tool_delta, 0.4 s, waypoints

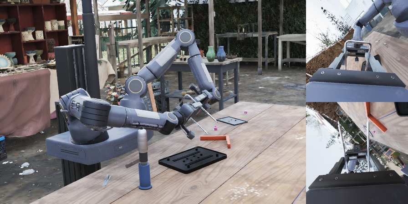R 150 408 1662, 54 3 84, -55 77 33, 78. L 144 393 1688, -51 -1 -86, -55 77 32, 78. Base. Camera 583, -1 21 98, 100 6 0

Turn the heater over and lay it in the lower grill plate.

R499500499500500500514 L500500499499499500490
